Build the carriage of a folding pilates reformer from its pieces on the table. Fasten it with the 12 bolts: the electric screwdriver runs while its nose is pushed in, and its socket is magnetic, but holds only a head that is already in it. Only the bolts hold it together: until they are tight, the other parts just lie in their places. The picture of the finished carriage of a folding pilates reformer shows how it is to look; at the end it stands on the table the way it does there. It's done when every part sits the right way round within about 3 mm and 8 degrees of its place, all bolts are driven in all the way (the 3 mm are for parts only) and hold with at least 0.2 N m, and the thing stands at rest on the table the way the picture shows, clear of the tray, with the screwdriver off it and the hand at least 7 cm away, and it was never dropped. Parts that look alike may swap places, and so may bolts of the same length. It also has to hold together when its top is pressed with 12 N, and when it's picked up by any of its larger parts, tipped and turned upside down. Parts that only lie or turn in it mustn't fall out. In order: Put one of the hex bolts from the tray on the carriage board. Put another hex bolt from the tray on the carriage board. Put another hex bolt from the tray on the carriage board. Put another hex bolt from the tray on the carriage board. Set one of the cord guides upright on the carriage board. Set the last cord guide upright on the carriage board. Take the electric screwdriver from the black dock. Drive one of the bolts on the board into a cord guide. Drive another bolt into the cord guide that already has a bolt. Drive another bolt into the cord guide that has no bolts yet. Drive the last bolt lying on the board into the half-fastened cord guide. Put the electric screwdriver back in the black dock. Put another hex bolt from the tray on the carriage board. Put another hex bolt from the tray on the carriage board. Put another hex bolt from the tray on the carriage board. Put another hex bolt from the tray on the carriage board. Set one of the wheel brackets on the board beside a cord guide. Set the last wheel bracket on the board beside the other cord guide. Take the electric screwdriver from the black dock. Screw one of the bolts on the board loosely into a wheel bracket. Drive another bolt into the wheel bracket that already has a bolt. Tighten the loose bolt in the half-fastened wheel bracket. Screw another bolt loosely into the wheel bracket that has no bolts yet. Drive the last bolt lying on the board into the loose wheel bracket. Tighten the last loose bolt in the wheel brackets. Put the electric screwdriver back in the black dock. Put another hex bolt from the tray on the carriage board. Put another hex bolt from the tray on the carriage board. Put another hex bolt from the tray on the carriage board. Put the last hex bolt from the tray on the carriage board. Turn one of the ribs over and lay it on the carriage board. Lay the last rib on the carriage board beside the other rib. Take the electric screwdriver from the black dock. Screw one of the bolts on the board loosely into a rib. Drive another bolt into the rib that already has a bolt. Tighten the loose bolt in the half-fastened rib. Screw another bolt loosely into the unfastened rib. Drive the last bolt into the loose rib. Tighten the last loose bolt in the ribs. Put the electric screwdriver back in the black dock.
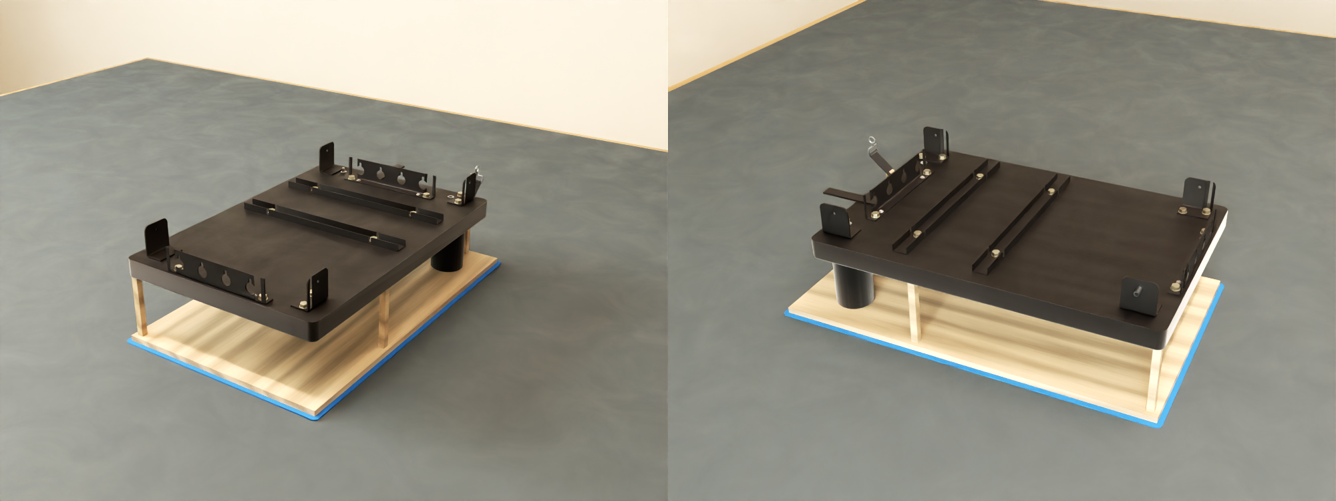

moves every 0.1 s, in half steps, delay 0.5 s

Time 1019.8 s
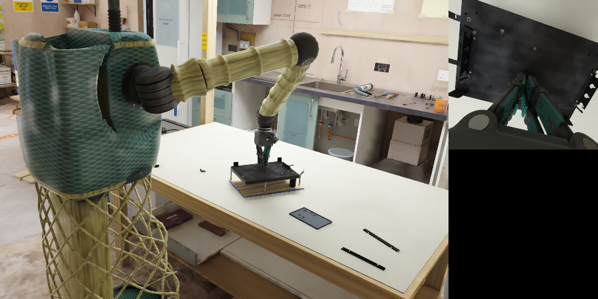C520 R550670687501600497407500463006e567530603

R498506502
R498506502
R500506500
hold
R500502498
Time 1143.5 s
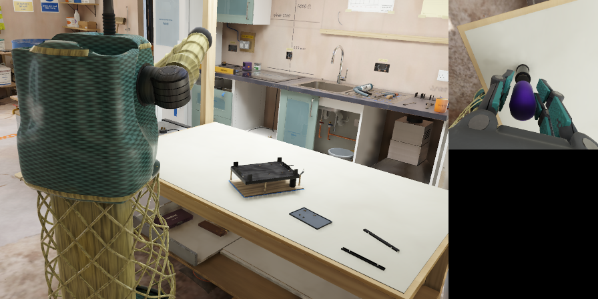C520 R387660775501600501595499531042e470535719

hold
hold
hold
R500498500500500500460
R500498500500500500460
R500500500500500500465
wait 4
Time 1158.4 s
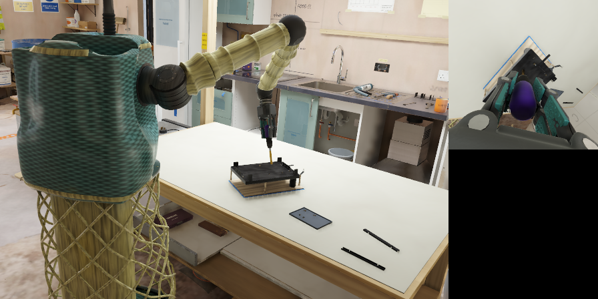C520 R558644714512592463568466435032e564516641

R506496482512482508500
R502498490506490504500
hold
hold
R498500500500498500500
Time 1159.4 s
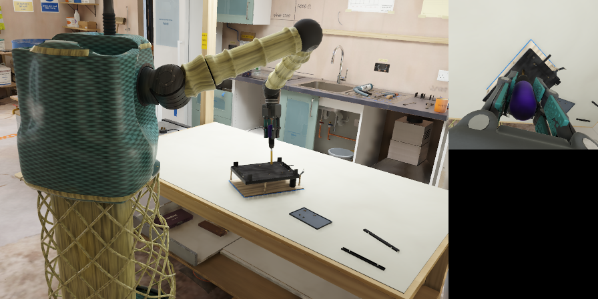C520 R560641707506598482574483435032e573519617

hold
hold
R494496502
R494494500
R498492500
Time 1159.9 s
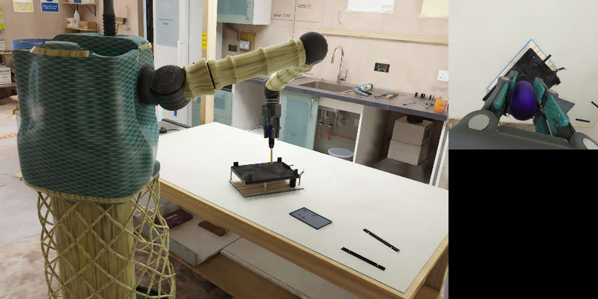C520 R561641706505598482575484435032e577530612

R502488500
R504486498
R502482498502500500500
R502478494508500502500
R506476488512500504500
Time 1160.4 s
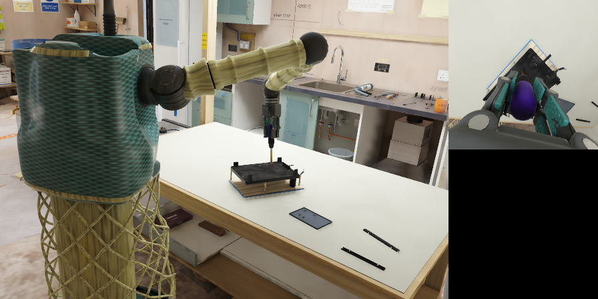C520 R560640707506598482574484435032e577530611

R512480482516500506500
R516488482520500506500
R512496486516500504500
R506496490510500502500
R500496496504500502500
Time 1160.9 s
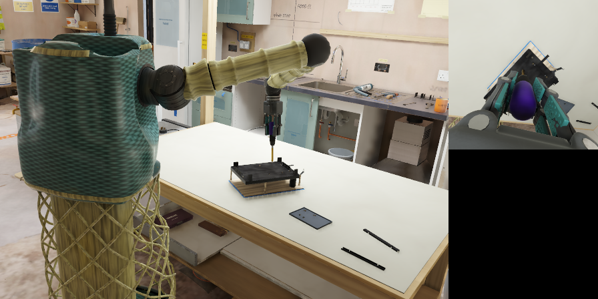C520 R561636705504599488575489434032e579532603

hold
hold
hold
hold
hold
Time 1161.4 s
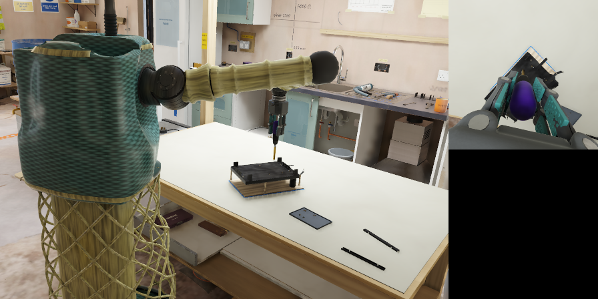C520 R565635702500600501575500434032e582543587

R498498500
hold
hold
hold
hold
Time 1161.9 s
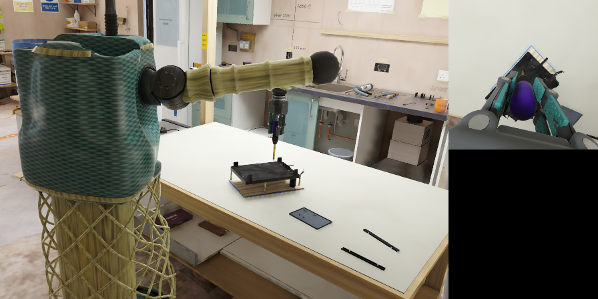C520 R564634702501600500575500434032e582543588

hold
hold
hold
hold
hold
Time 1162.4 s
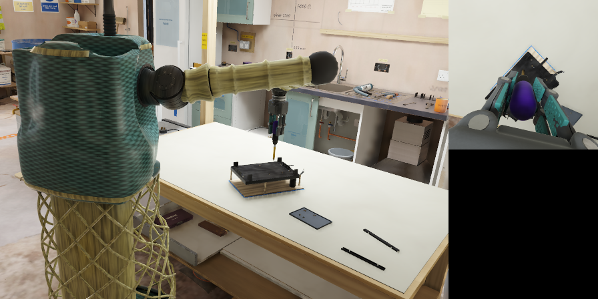C520 R565635702500600500575500434032e582543587

hold
hold
hold
hold
hold
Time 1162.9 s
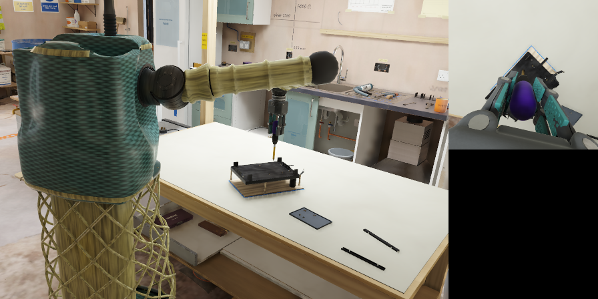C520 R564634702500600500575500434032e582543588

hold
hold
hold
hold
hold
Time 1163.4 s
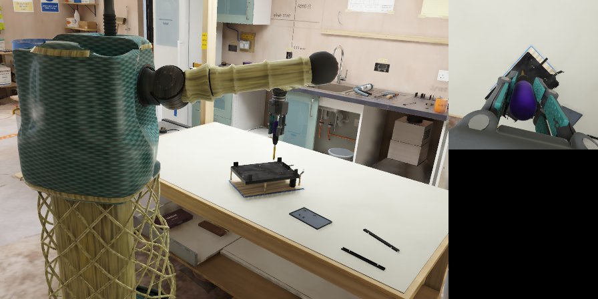C520 R565635702500600500575500434032e582543587

hold
hold
hold
hold
hold
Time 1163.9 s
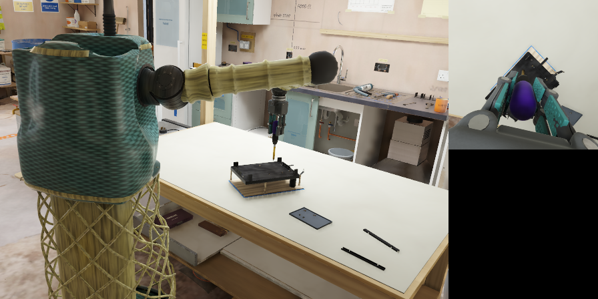C520 R564635702500600500575500434032e582543587

hold
hold
hold
hold
hold
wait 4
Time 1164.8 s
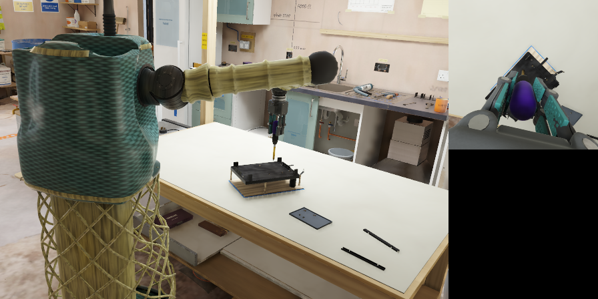C520 R564635702500600500575500434032e582543587

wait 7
R498492500
R498482500
R498474500
R498470500
R498470500
R498476498
R498484498
hold
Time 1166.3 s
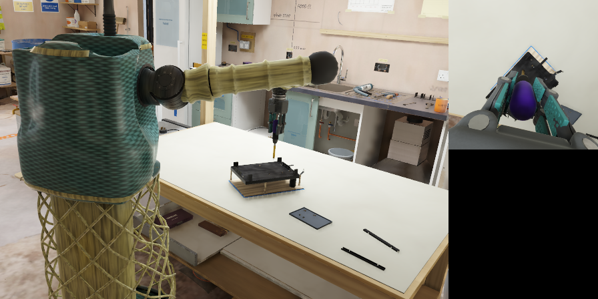C520 R564632702500600500575500434032e582543587

hold
hold
hold
R498496500
hold
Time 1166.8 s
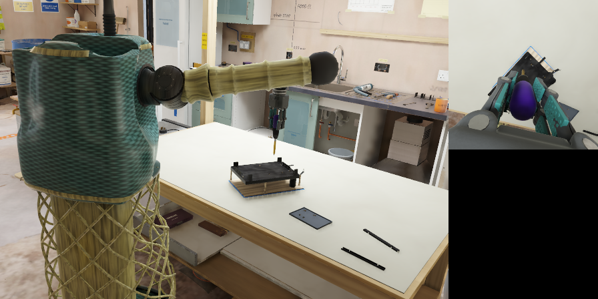C520 R564627701500600500575500434032e581543585

R498496498 B500500497
R506496488502502500500 B500500487
R522496464502506500500 B500500471
R535498438500510500500 B500500457
R539500423500512500500 B500500445
R531500430500512500500e483656428 B500500437
R519498442500510500500 B500500432
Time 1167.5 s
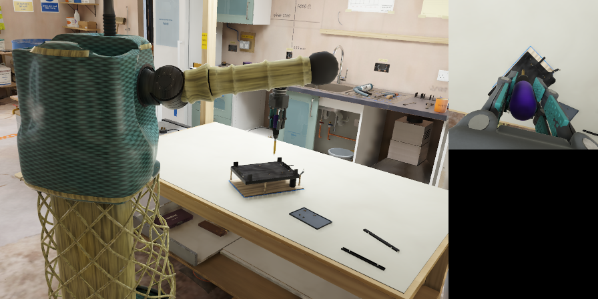C520 R565627700501600500574500433032e582545580

R505496458498506498500e482556468 B500500432
R494492484 B500500435
R484492512 B500500443
R481490542498496498500e516450518 B500500456
R477490570498492498500 B500500470
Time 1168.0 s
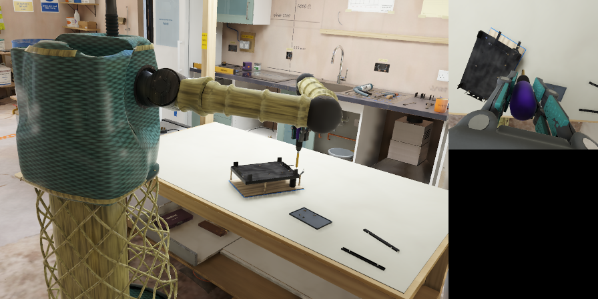C520 R590628647500600502552501414032e569581522

R475488592498490498500e535396552 B500500485
R475486600498488498500e533384560
R475488592498488498500
R481488566500492498500e506468524
R488486538e496498494
